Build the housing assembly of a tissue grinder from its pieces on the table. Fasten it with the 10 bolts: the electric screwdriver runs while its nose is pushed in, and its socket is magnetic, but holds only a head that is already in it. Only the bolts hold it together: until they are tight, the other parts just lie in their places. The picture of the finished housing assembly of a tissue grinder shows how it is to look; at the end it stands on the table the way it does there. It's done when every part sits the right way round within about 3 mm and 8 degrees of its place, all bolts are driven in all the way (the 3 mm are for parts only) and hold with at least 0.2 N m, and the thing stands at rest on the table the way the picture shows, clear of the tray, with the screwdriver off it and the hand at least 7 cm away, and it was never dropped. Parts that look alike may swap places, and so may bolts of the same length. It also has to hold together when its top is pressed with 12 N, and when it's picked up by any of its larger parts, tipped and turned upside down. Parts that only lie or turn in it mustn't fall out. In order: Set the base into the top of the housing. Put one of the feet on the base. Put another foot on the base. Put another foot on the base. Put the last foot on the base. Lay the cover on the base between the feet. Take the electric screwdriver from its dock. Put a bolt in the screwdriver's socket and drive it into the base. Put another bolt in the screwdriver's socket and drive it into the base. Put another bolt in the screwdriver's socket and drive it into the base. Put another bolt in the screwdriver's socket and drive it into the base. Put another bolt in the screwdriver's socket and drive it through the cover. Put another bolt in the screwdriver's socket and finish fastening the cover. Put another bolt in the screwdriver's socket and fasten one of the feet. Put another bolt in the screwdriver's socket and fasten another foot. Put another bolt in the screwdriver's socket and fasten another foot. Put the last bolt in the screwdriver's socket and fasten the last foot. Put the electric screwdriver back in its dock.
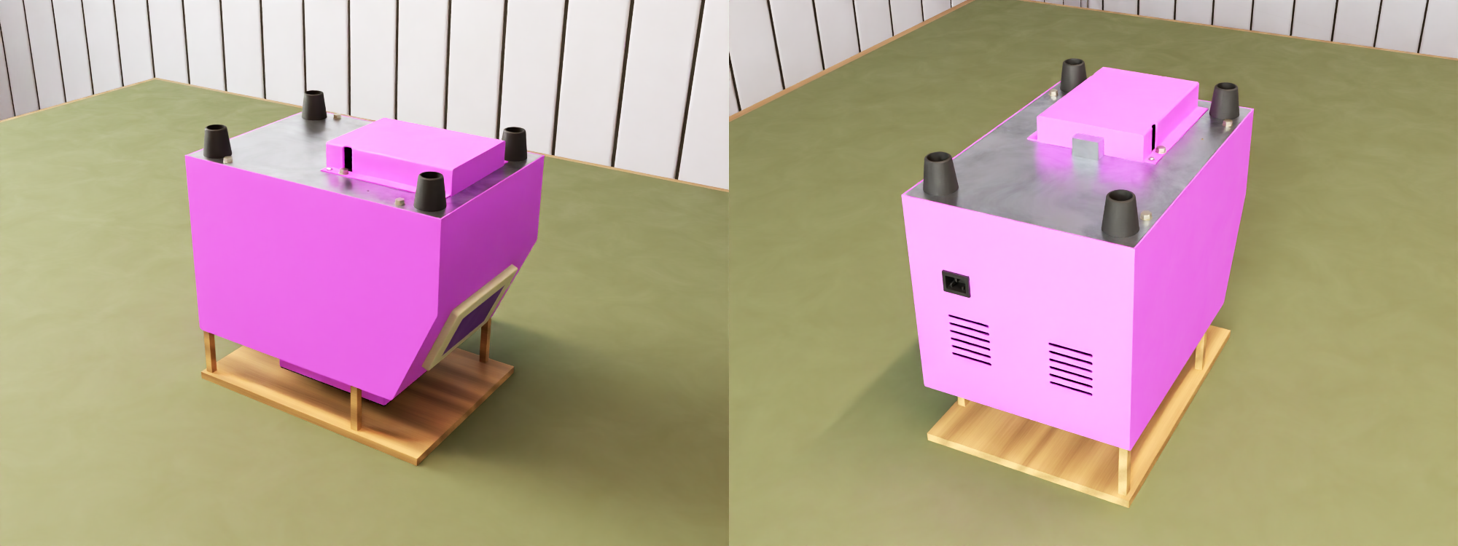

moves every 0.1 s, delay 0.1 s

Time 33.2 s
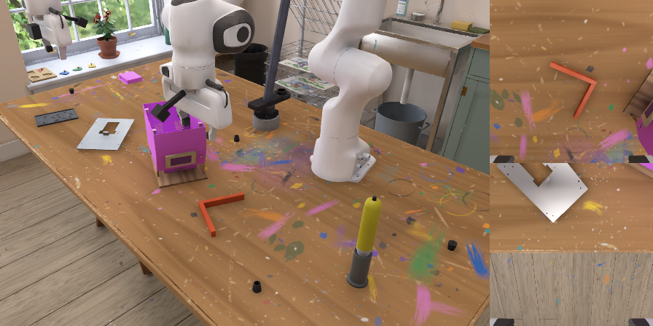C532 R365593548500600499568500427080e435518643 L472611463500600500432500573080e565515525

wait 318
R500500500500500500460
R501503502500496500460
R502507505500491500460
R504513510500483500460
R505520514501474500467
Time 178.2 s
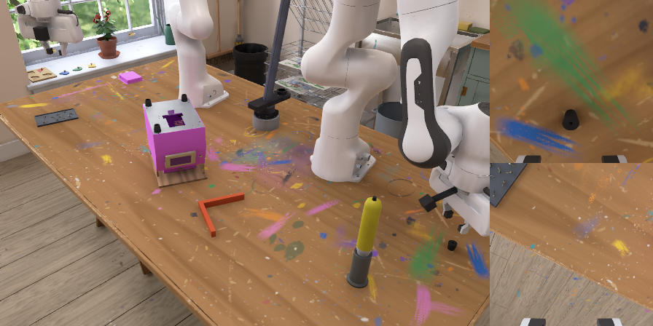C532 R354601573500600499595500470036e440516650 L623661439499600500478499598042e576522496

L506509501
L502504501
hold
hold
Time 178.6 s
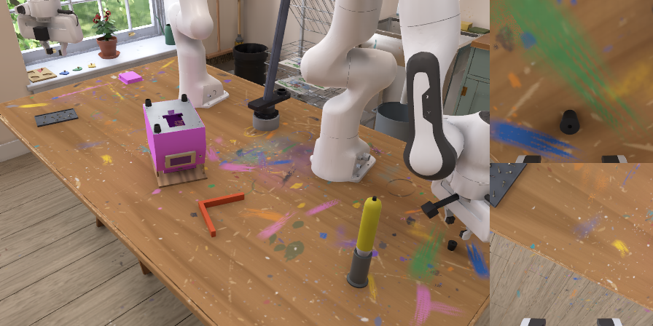C532 R354601573500600499595500470036e440516650 L625665439499600500478500597042e576525489

hold
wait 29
L500502500
L501506500
L502512500
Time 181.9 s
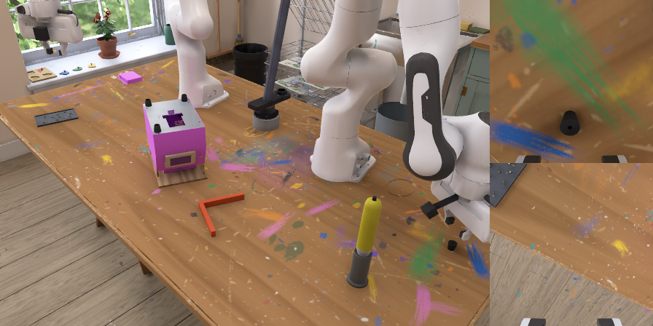C532 R354601573500600499595500470036e440516650 L625666439499600500478500597042e576525489

L502516499
L501518499
L501515499
L500511500
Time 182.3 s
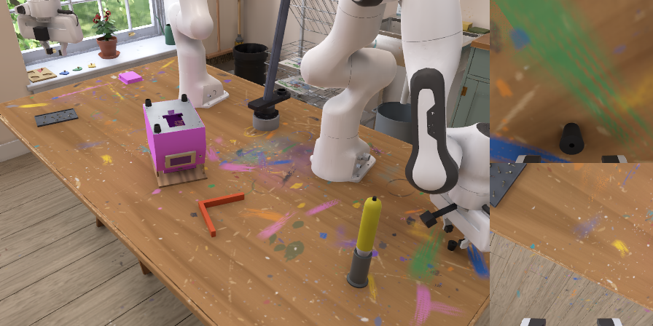C532 R354601573500600499595500470036e440516650 L626672439499600500478500597042e577529483

L500509501
L500509501
L500508501
L500505500
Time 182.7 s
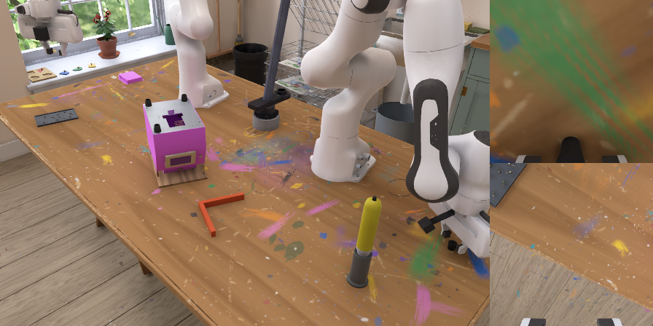C532 R354601573500600499595500470036e440516650 L626676439499600500478500597042e579532479

hold
hold
L500500500500500500460
L500500500500500500460
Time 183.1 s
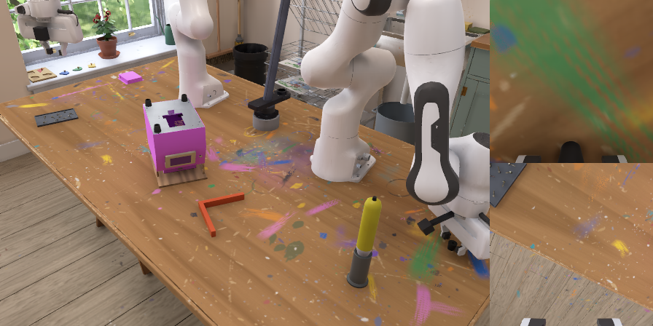C532 R354601573500600499595500470036e440516650 L626677439499600500478500597042e579533478

L500500500500500500460
hold
hold
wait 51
L500498500
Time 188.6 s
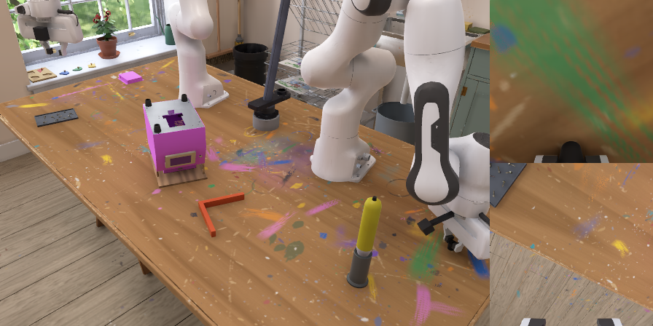C532 R354601573500600499595500470036e440516650 L626677439499600500478500597019e579533478

L501493500
L500485500
L498478499
L493471498501500500500
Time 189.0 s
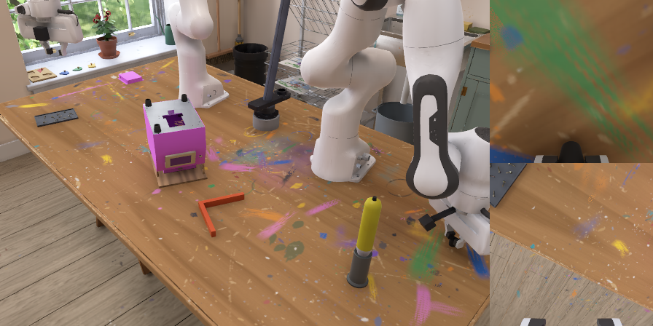C532 R354601573500600499595500470036e440516650 L626673439499600500478500597019e578531481

L486466499503500502500
L477462496504500504500
L469462494505500505500
L464463493506500506500
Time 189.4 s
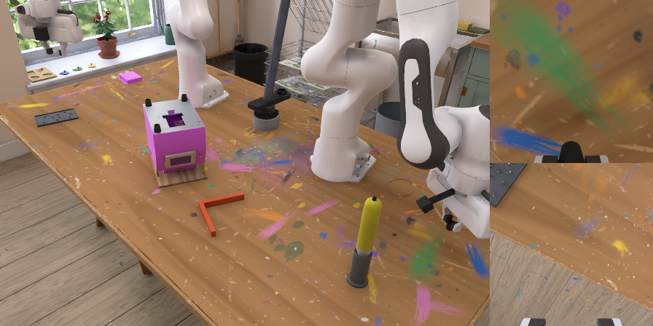C532 R354601573500600499595500470036e440516650 L618658438496600504477495597019e575522495

L462463495507500506500
L461461495507500507500
L460459493506501507500
L460458493506501507500
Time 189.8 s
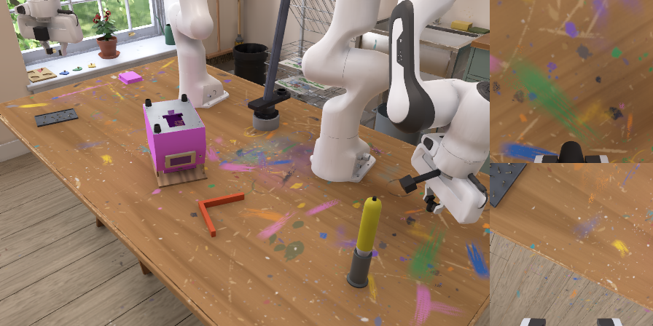C532 R354601573500600499595500470036e440516650 L602642436487598514478484596019e581517515

L460457494507500507500
L461458493507500507500
L461459492507501507500
L461461492507501507500
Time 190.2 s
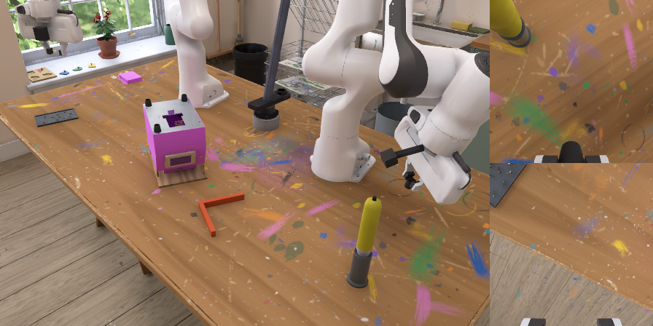C532 R354601573500600499595500470036e440516650 L585624433479595523480473594019e585516525

L460461493507500507500
L458465494507500508500
L454470494508500508500
L450479498509500508500
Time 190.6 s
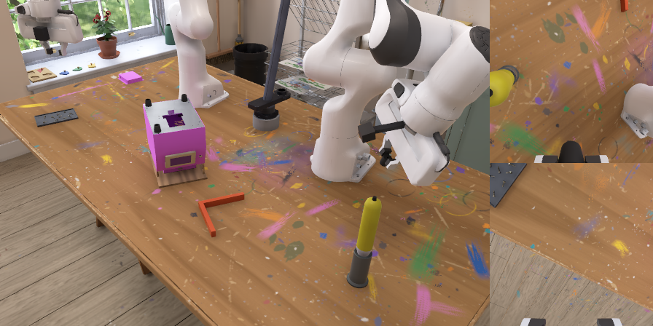C532 R354601573500600499595500470036e440516650 L568609431470590532483462591019e584516526

L446487503509500509500
L444492508509500510500
L444494511509500510500
L444496516509500510500
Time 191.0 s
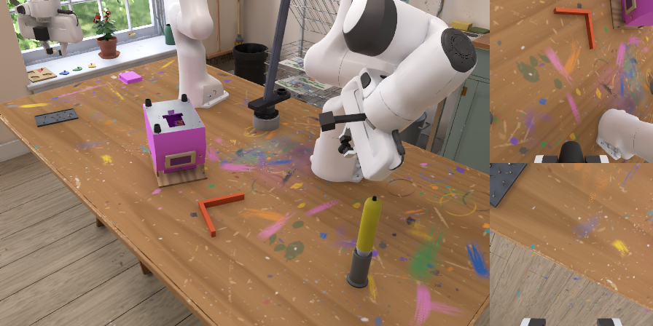C532 R354601573500600499595500470036e440516650 L546603434461581544488448585019e580516521

L446499520509500510500
L446499522509500510500
L447498523509500510500
L448497526509500510500
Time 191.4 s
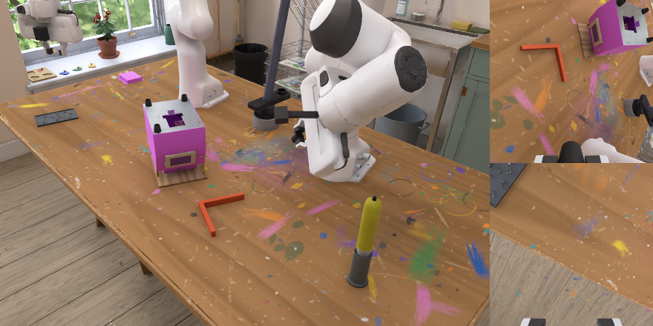C532 R354601573500600499595500470036e440516650 L523602443451568554496436577019e577516519

L450498529508499509500
L452499532507499508500
L454499536507499507500
R503499498498500498500 L457498539506499507500
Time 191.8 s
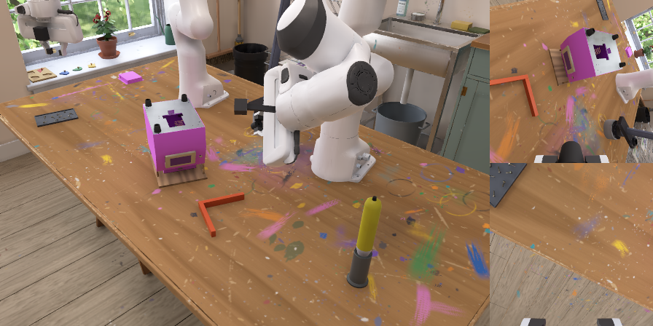C532 R354601573500600499595500470036e440516650 L503602456444556562504428569019e575515520

R507498495495500495500 L458497540505500506500
R516498488489500490500 L458498540505500506500
R526499479482500483500 L459499540506499506500
R535500472476500478500 L460499539506499507500
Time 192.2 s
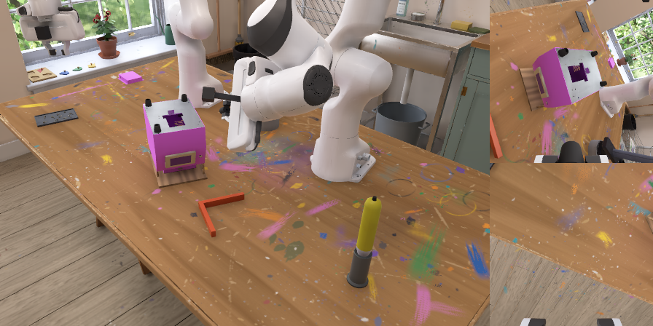C532 R359600569511599487595486471036e440516651 L485601473441546566510422562019e576515523

R540500469472500473500 L460499538505499506500
R543498466470500471500 L460501537505499506500
R542495465469500470500 L459501536506499506500
R542495465469500470500 L456499532507499507500
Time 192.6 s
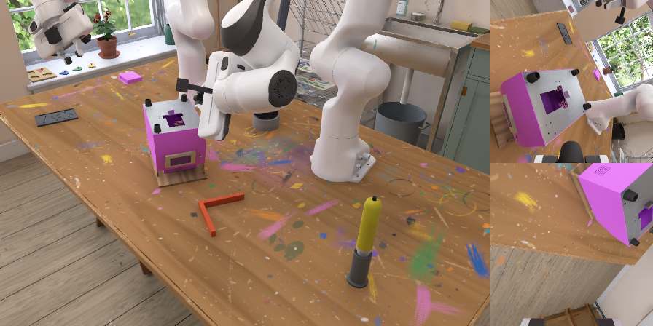C532 R376600555545575451581443487036e439516651 L469600490437535569516418556019e574515523

R542496465468501470500 L451495528507499508500
R540497467470501472500 L448493524508499508500
R536497471473501475500 L446494522509499508500
R533498474480500480500 L445497521509499509500
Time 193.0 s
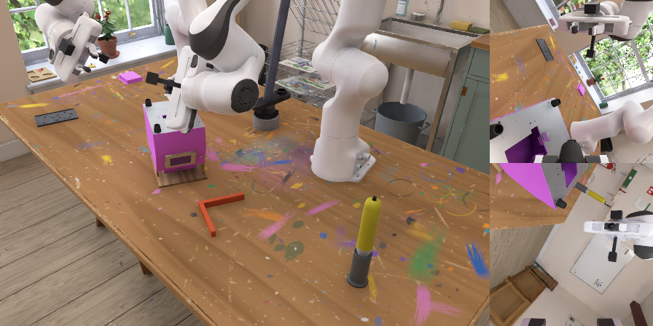C532 R393598540566524428551416519036e433518646 L449598502434521573524415546019e563516520

R530499475487500487500 L445499520509499509500
R527500476492500493500 L451500517508498508500
R524502477 L460500512506498507500
R520502479 L472500507504498505500
